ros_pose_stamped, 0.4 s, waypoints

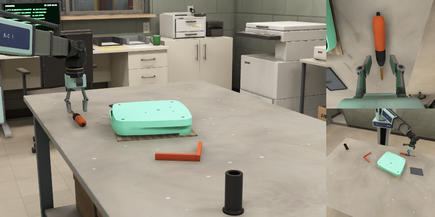R 479 496 53, 0 1 -100, -100 6 0, 48. Base. Camera 43 -1250 473, 40 88 -23, 91 -42 -1
pose: {position: {x: 0.4787, y: 0.4959, z: 0.0527}, orientation: {x: -0.687, y: 0.726, z: 0.002, w: 0.003}}
gripper: {position: 0.0478}
base: {forward: 0.0000, left: 0.0000, turn_left: 0.000}

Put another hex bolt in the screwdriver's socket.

pose: {position: {x: 0.4786, y: 0.4932, z: 0.0435}, orientation: {x: -0.687, y: 0.726, z: 0.002, w: 0.003}}
base: {forward: 0.0000, left: -0.0001, turn_left: 0.000}
